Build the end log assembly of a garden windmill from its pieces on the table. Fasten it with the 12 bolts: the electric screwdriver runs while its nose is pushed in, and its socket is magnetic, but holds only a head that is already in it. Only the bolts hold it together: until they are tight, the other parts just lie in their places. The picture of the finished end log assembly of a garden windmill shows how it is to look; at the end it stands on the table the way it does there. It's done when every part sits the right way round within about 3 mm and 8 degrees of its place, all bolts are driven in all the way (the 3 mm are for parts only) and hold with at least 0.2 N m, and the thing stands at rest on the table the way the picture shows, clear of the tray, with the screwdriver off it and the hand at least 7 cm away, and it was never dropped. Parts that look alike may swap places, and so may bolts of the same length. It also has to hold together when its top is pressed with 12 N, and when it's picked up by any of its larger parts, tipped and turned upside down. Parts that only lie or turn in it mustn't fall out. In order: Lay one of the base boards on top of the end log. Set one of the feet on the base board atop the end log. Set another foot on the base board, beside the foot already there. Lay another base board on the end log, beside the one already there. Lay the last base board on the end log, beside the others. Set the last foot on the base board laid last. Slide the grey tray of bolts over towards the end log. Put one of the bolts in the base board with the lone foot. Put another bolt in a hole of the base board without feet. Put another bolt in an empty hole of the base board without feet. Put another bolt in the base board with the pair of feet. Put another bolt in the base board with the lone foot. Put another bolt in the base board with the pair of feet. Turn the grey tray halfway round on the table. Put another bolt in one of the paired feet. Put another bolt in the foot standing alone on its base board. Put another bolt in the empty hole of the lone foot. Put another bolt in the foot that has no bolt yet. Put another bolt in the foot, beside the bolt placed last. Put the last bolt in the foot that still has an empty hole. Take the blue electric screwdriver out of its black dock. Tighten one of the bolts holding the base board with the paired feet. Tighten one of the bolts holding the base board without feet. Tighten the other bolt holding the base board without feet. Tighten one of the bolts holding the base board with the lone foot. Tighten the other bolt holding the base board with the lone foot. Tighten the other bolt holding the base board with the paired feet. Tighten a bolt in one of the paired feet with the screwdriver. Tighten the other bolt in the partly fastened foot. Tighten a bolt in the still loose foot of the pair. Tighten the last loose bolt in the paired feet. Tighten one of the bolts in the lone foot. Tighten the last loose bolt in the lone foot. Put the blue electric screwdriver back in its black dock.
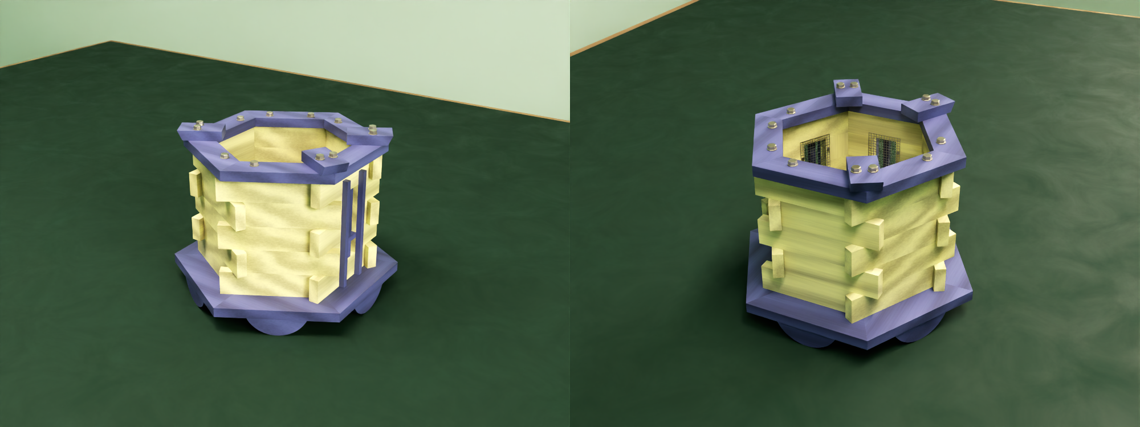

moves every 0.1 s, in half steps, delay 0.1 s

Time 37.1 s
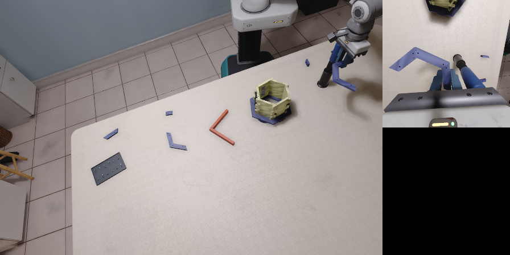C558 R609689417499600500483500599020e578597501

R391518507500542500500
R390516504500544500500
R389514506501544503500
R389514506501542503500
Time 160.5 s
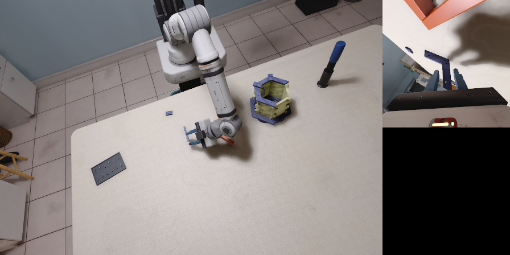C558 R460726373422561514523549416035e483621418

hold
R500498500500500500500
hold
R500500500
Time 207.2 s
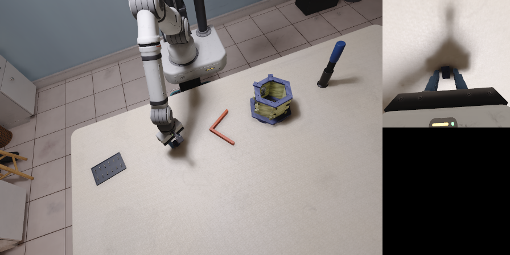C558 R445734370501600498428500431035e447603428

R500506500
hold
hold
R500500500500500500479
hold
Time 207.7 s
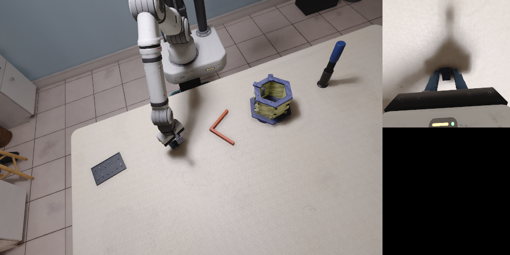C558 R445735370501600498428500431035e447604428

hold
hold
hold
hold
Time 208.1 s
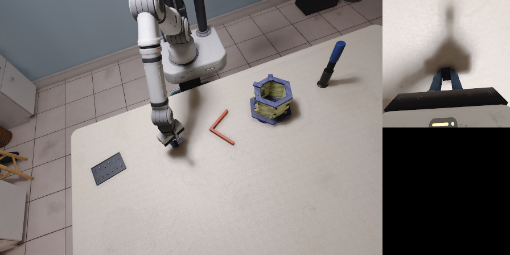C558 R445735370501600498428500431020e447604428

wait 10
R500496500
R502490501
R504484502
R508478502
R522470505
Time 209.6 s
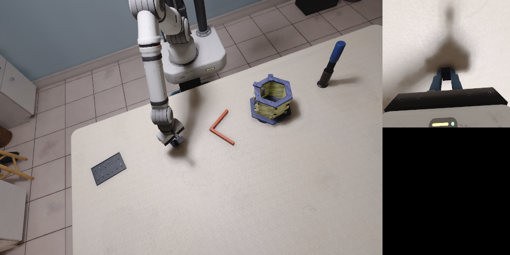C558 R446733370501600498428500431020e447602429

R539464511500498500500
R560460515500496500500
R577458517500496500500
R589460519502494501500
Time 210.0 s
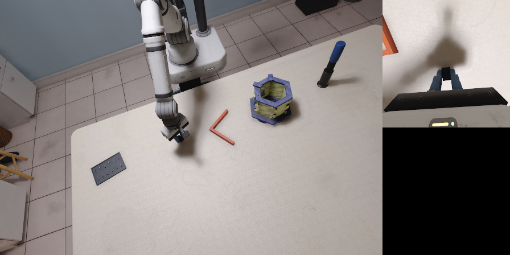C558 R456725373501600498429499430020e454597436

R596462523500494500500
R600462524501494498500
R603460524501494498500
R601460523501494498500
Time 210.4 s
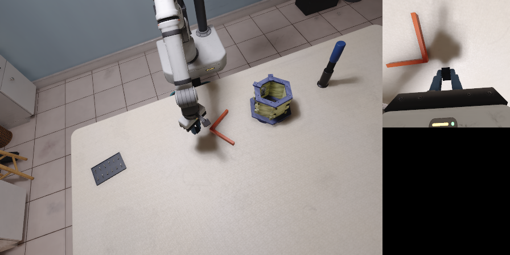C558 R477716378501600498432499427020e463593443

R601460523500494500500
R601460523500494500500
R602460521501494498500
R599460522501496498500
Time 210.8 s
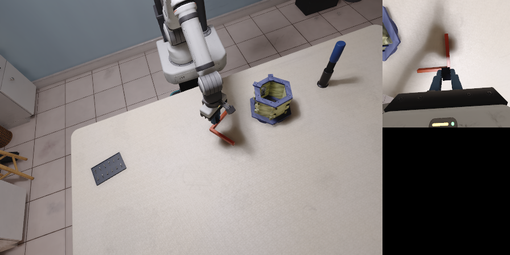C558 R498708383500600498435499424020e471591450

R599460522501496498500
R601462523500494500500
R602466521500494500500
R603472522501494498500
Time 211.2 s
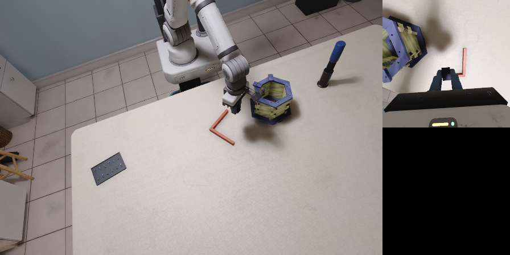C558 R520699388500600498438499421020e478591454

R603478524501494498500
R604486525502494501500
R604492525500494500500
R605500523501494498500
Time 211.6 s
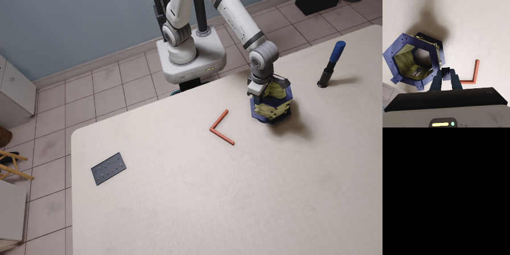C558 R543695393500600499442499419020e489594454

R601502523501496498500
R587506518501496498500
R570510516500496500500
R548514511
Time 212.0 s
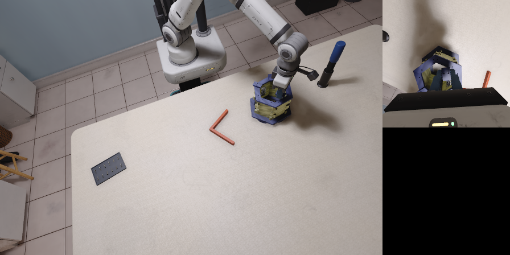C558 R563696397500600499445500417020e499600453

R530516507
R514512503499498497500
R504510502
hold
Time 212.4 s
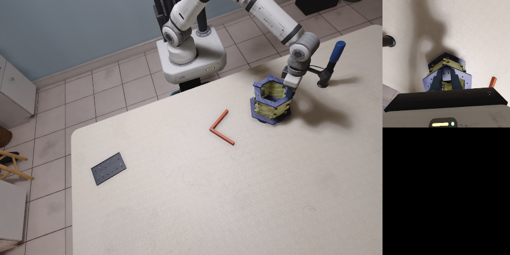C558 R568699399501600499446500416020e502602452

hold
hold
hold
R500500500
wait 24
R500500500
R500502500
R500506500
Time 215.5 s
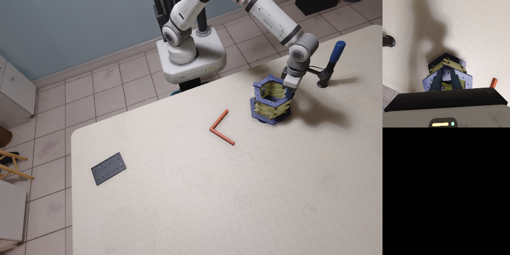C558 R568700399501600499446500416020e502603452

R499508502
R499506502
R500504500
R500504500
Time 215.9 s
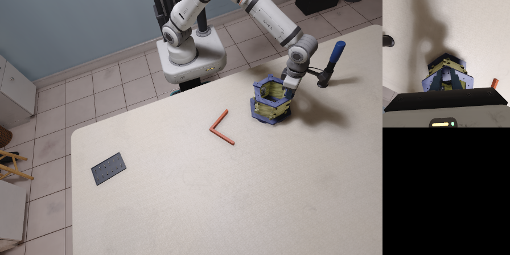C558 R568701399501600499446500416020e502603452

R500506500
hold
hold
hold
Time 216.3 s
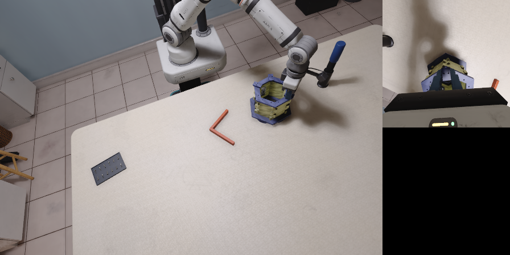C558 R568702399501600499446500416020e503603452

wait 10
R500500500500500500514
R500500500500500500511
hold
hold
